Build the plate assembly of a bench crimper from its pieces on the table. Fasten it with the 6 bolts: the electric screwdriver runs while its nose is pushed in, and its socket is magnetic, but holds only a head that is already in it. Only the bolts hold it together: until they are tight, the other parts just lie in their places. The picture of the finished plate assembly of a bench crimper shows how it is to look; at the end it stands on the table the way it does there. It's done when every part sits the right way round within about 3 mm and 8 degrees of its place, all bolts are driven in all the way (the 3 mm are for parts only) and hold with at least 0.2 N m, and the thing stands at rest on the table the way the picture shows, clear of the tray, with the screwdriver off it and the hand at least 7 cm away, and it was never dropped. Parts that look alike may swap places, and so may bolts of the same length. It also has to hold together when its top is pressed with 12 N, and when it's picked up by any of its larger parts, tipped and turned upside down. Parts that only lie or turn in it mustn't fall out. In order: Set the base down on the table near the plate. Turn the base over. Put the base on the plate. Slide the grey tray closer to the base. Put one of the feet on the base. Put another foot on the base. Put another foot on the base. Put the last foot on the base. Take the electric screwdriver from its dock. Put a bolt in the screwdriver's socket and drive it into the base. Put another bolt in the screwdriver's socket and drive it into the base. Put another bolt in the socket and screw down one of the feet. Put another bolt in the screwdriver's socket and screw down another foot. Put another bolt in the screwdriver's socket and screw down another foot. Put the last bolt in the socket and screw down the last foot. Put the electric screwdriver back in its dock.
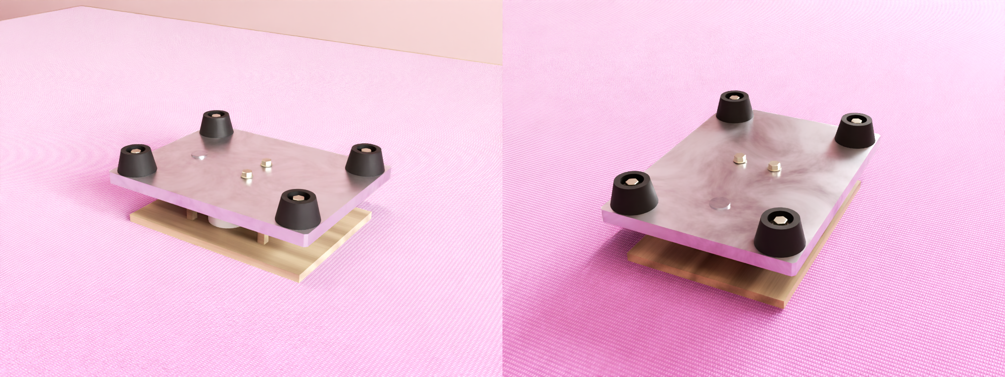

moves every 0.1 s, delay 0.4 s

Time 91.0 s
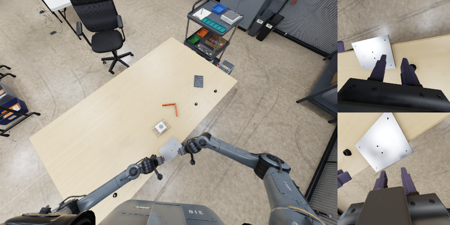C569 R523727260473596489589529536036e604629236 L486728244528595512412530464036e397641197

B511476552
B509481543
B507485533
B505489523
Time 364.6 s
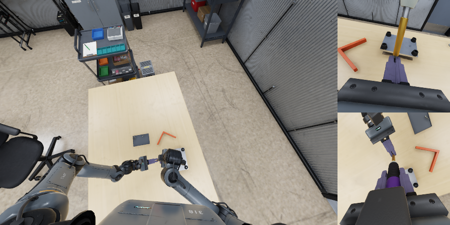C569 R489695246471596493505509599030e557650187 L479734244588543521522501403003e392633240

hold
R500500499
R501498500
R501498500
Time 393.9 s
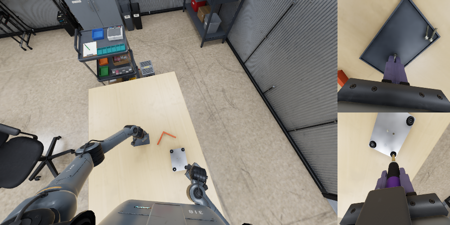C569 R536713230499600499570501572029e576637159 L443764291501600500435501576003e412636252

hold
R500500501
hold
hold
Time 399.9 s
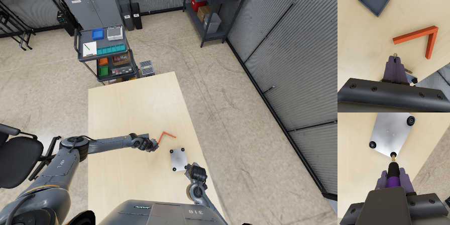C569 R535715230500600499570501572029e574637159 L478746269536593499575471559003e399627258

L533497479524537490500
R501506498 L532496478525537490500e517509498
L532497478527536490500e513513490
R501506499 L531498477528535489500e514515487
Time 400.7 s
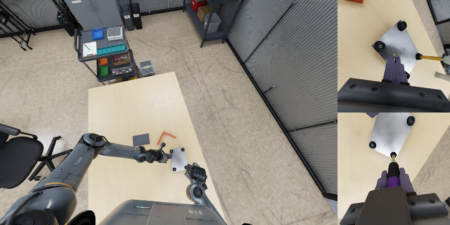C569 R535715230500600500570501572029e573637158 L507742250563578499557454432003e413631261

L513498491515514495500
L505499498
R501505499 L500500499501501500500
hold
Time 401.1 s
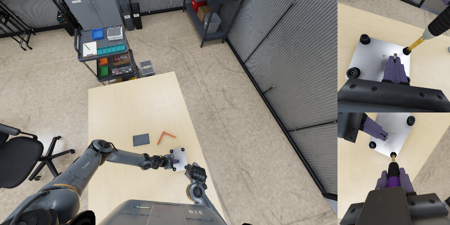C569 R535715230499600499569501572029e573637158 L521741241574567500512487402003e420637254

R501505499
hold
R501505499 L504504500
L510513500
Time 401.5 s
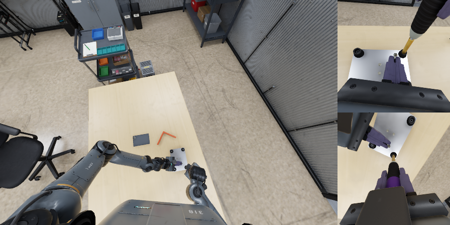C569 R535715230499600499569501572029e573637158 L524741238577564500499501400003e423638254

R501506499 L513517499
L511516498
L506513500
R501505499 L502509500
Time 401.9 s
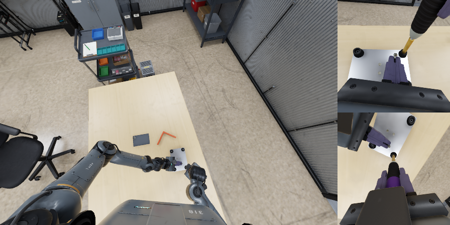C569 R535716230500600499570501572029e573637158 L525741238577564500499501400003e424639254

L500507499
L500506499
L500504500
hold
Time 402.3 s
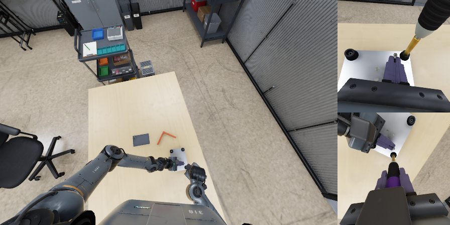C569 R535716230500600499570501572029e572637157 L529748238577564500499500400003e431642249

hold
hold
hold
hold
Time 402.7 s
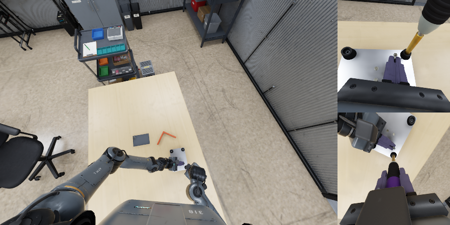C569 R535716230500600499569501572030e572637157 L530750238577564500499500400003e433643247

R500502500
R500498501
R500492501
R499487500
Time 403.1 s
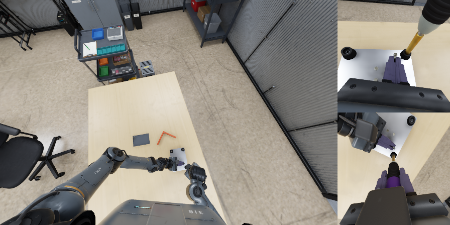C569 R535716230500600499570501572030e572637157 L530750238577564500499500400003e433643247

R499480501
R499476501
R500473500 L496496501
R501470499e547491548 L491486501
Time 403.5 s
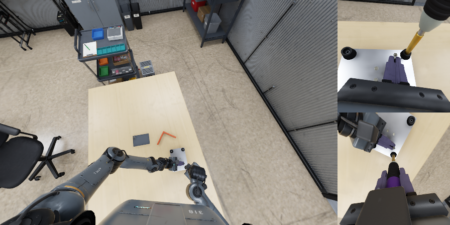C569 R535714230500600499570501572030e576638160 L530750238577564500499500400003e433643247

R498464500499499501500 L487476502
R493457501499497502500 L484472501500500499500
R484461507499493503500e513497536 L478476502501498497500
R468475513499486506500 L467486505501495495500
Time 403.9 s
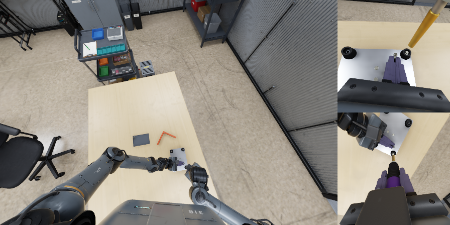C569 R535704230501600500570500572030e598639181 L529750238577564500499500400003e432643248

R455488515499481509500e464524507 L457494505501493493500
R450495517500479509500 L454496506501493492500
R452497518501479509500 L456497506501493492500
R452497517502480510500 L457497507501494492500
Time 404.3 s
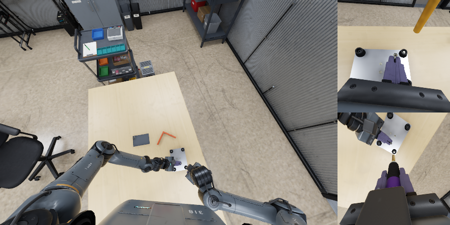C569 R532688232498600499566502575030e610634199 L522739239577563501501501400003e420638254

R452497516502480510500 L456496505501494492500
R454498517503480509500e448512492 L456496506501494492500
R464503515503484508500 L461497505500495493500
R479512509502490505500 L472497505500496494500
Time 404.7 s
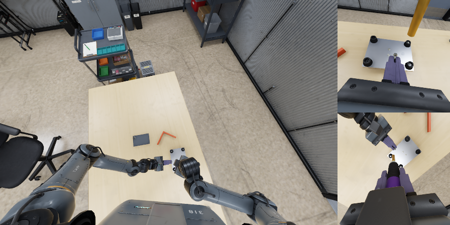C569 R512685239486599496539510592030e592645200 L503736242583555510511502401003e405635249

R492513503502496502500 L484498503500497496500
R499507500501499501500e493500493
R501501500 L499500501
hold
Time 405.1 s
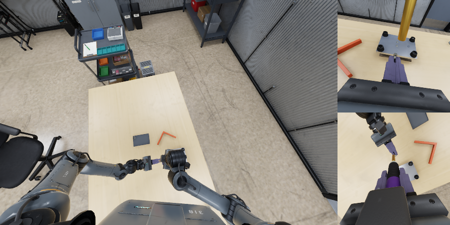C569 R492685246473596493510510599030e569650195 L484734244588545518519501402003e394633242

hold
hold
hold
hold
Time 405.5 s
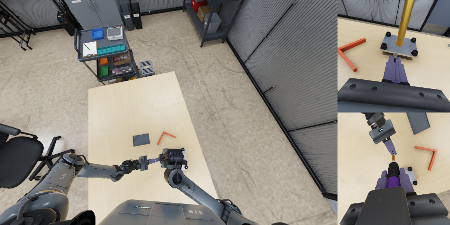C569 R490689246471596493506509599030e563650191 L479734245589542520522500402003e392633239

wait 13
R500500500
R500506501
R499512501
R498511501
R499508500
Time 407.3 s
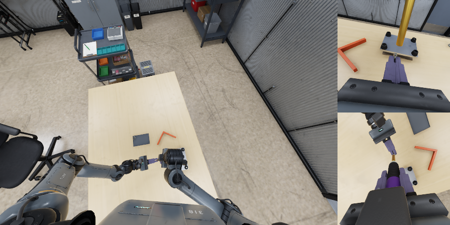C569 R490689246472596493506509599030e564650191 L479734245589542520522500402003e392633239

R499507501
R498506500
R498505500
R499506500
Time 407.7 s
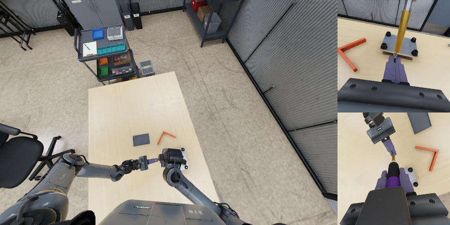C569 R490693246472596493506509599030e559650187 L479734245589542520522500402003e392633240

R498508499
R498508498
R498506498
hold
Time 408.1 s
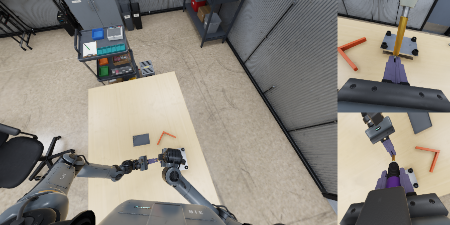C569 R489695247471596493506509599030e556649185 L479734245588543520522500402003e392633239

hold
hold
R500500500
R501497500
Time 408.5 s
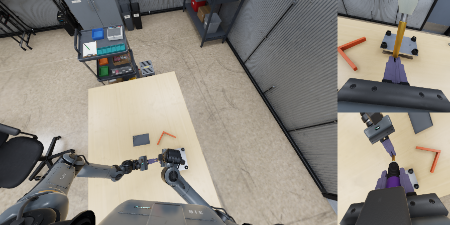C569 R488697246472596493506509599029e554649183 L479734244588543520522500402003e392633240

hold
hold
hold
hold
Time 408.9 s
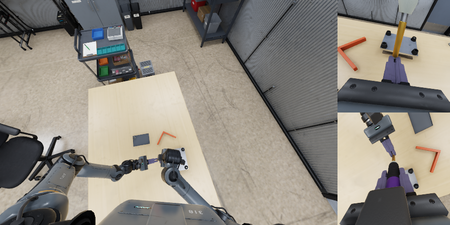C569 R489697246472596493506509599030e555649183 L479734245588542520522500402003e392633240

hold
hold
hold
hold
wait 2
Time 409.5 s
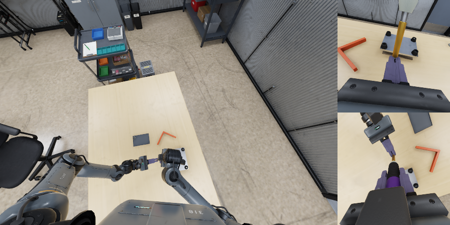C569 R489697246472596493506509599030e556649184 L479734245588542520522500402002e392633240

hold
hold
hold
hold
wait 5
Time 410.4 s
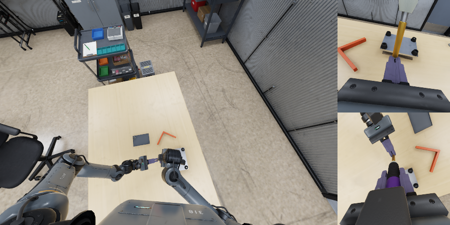C569 R489697246472596493506509599030e556649184 L479734245588542520522500402002e392633240

hold
hold
hold
hold
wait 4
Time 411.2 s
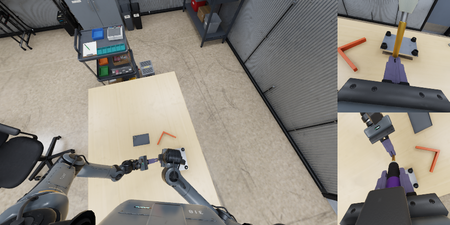C569 R489697246472596493506509599030e556649184 L479734245588542520522500402002e392633240

hold
hold
hold
hold
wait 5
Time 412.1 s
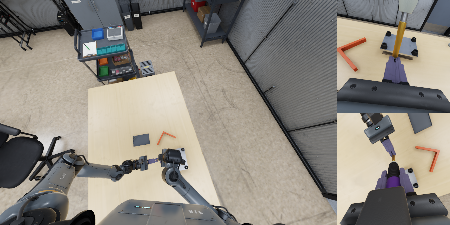C569 R489697246472596493506509599030e556649184 L479734245588542520522500402002e392633240

hold
hold
hold
hold
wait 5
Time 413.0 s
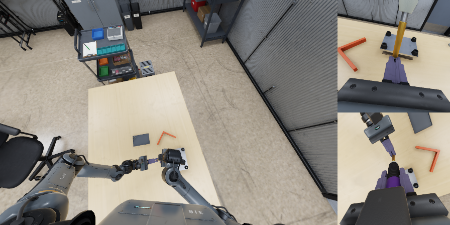C569 R489697246472596493506509599030e556649184 L479734245588542520522500402002e392633240

hold
hold
hold
hold
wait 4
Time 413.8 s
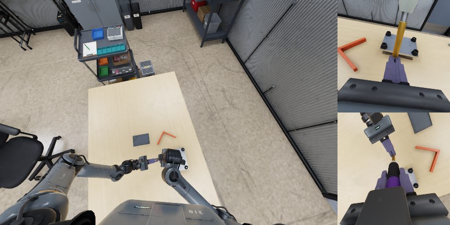C569 R489697246472596493506509599030e556649184 L479734245588542520522500402002e392633240

hold
hold
hold
hold
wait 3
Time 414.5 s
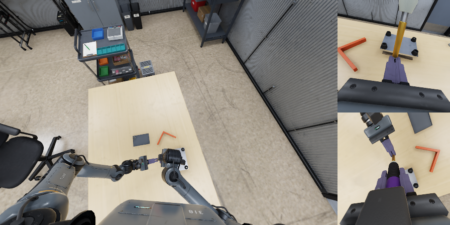C569 R489697246472596493506509599030e556649184 L479734245588542520522500402002e392633240

hold
hold
hold
hold
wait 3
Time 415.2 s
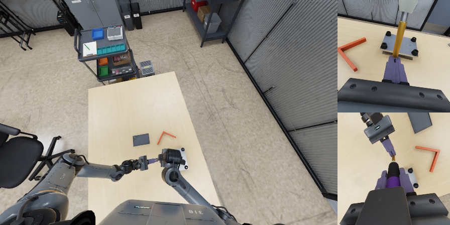C569 R489697246472596493506509599030e556649184 L479734245588542520522500402002e392633240

hold
hold
hold
hold
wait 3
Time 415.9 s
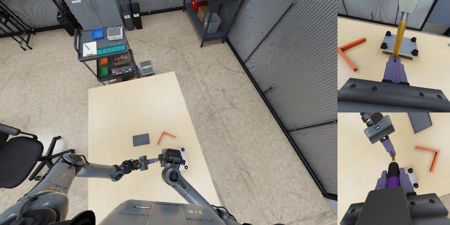C569 R489697246472596493506509599030e556649184 L479734245588542520522500402002e392633240

L501499500501500499516
hold
L501499500500500500500
R499500500
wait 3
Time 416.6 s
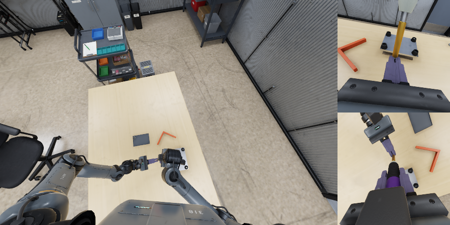C569 R489697246472596493506509599030e556649184 L479734245589542520522501402002e392633239

hold
hold
hold
hold
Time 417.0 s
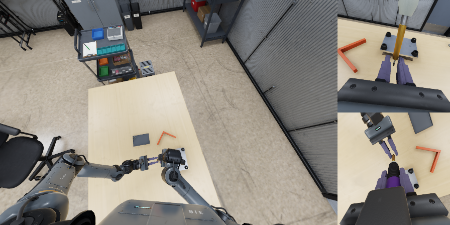C569 R489697246472596493506509599030e555649183 L480734245589542520522501402018e392633240

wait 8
R503500502500500499500 L493497499
R509501505501500498500 L482492497
R515502508501500497500 L472493503498499504491
R520503510501500496500 L466500513494498510500e476476508
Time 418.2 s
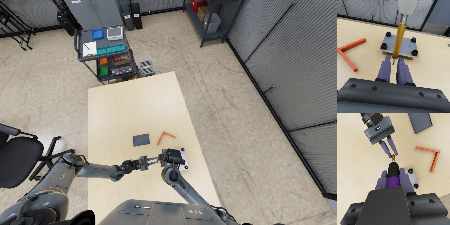C569 R489697246472596493506509599030e555649183 L479734245589542520522501402018e392633239

R524503512501500495500 L464506524491497516500
R526504512501500495500 L463510531489496519500e480472516
R526504512501500494500 L463513533489495521500e483475512
R526504512501500494500 L462513532489494522500
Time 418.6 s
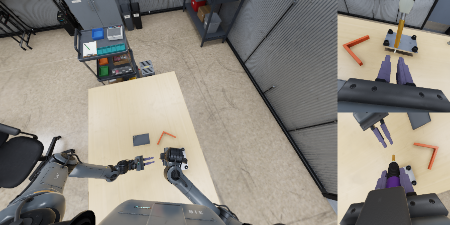C569 R494698249475597494506508600030e558649185 L470732245586547520523499403018e387629240

R526504513501500494500 L461513532490494522500
R525504513501500495500 L461512533490494523500
R526504512502500495500e515499511 L461512533491493523500
R527503512502500494500 L461511535492493523500
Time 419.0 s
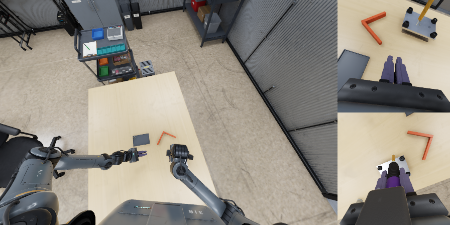C569 R505700254484599496507506600030e566650190 L454737258567572516531492405009e378617246

R525503512501500494500 L461511535492492523500
R522503511501500495500 L462510535493492523500
R518502508501500496500 L466509530494493520500
R514501505501500497500 L474506523496494516500
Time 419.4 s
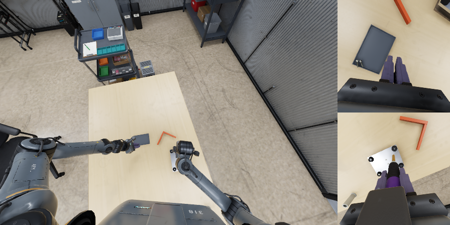C569 R516702260492600498507502600030e572650195 L436743273538592509544491411009e377610253

R508500504 L483504514497496511500
L492502506
hold
hold
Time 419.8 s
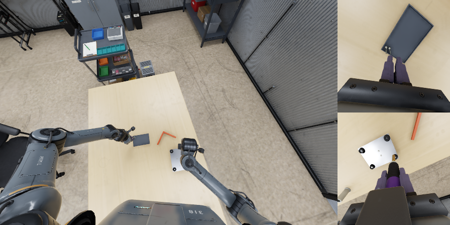C569 R525703264499600499507501600030e578649198 L420747287507600502556498417009e385610262

R501499500
hold
hold
hold
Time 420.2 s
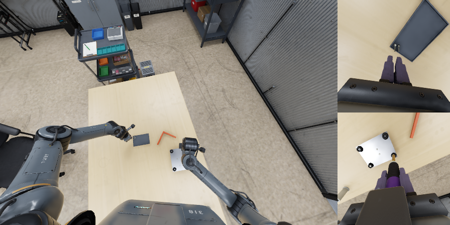C569 R527704264500600500507500600030e578649198 L417747289500600500558500418009e389611265

hold
hold
hold
hold
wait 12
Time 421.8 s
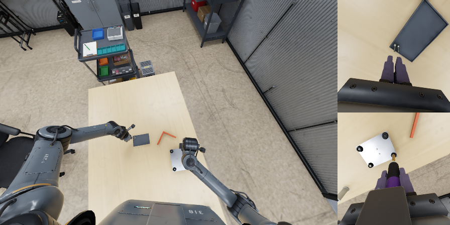C569 R527704264500600500507500600030e578649198 L417747289500600500558500418009e389611265

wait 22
L499505501500507500513
L498515502500519500500
L499523503500526500500
L499526503501525500500e523519500
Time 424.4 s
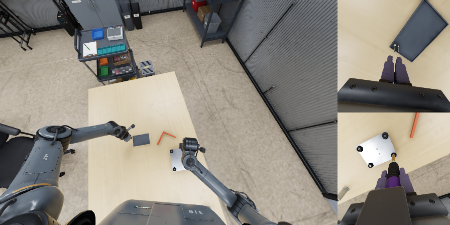C569 R527704264500600500507500600030e578649198 L417747289500600500558500418009e389611265

L499523502501518500500
L499517500500508500500
L500511500
L500506500
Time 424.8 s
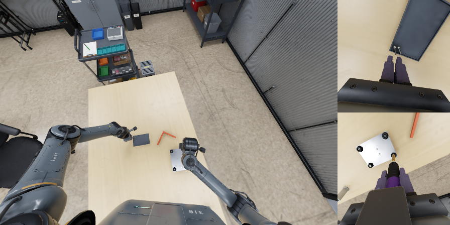C569 R527704264500600500507500600030e578649198 L416755290500600500532500405011e394615267

L500503500
L500502501
L500502501500500500478
hold
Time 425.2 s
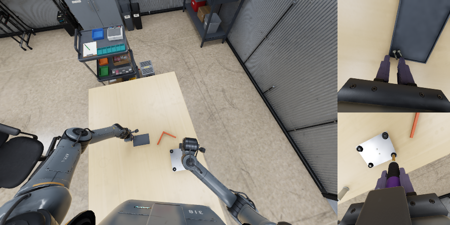C569 R527704264500600500507500600030e578649198 L416762290500600501521500402022e402621266

hold
hold
hold
L501501498
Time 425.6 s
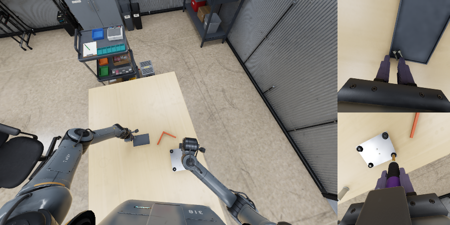C569 R527704264500600500507500600030e578649198 L416763290501600501521501402021e403622265

hold
hold
hold
hold
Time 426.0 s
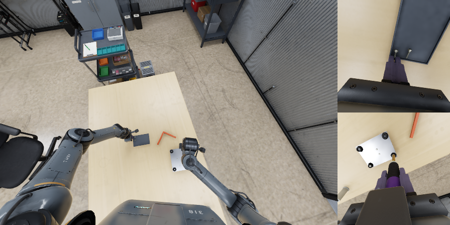C569 R527704264500600500507500600030e578649198 L416763291500600501521501402003e403622265

hold
hold
hold
hold
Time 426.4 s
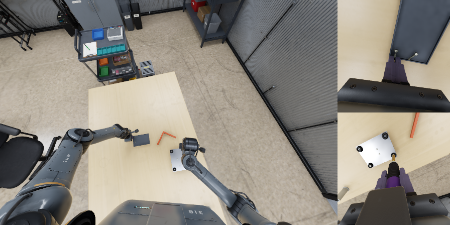C569 R527704264500600500507500600030e578649198 L416763290500600501521501402003e403622265

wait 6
L501498499
L504491498e489493501
L508487497
L515492494
L523498491
L526500490
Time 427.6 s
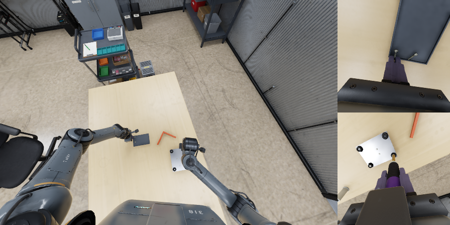C569 R527704264500600500507500600030e578649198 L416763290500600501521500402003e402622265

L522501491
L515505493
L509508495
L504508498
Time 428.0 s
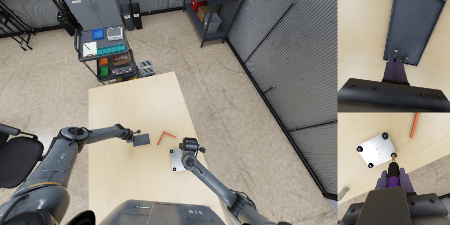C569 R527704264500600500507500600030e578649198 L423759288500600501521501402003e400620266

L502506500
L500504501
L500503500500500500514
L500502500500500500507
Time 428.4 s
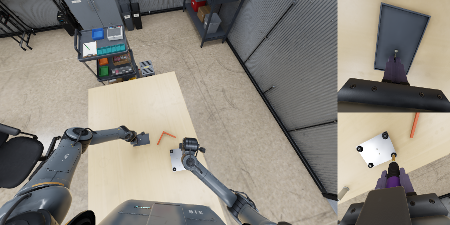C569 R527704264500600500507500600030e578649198 L430761284500600501521500402003e403622266

hold
hold
hold
hold
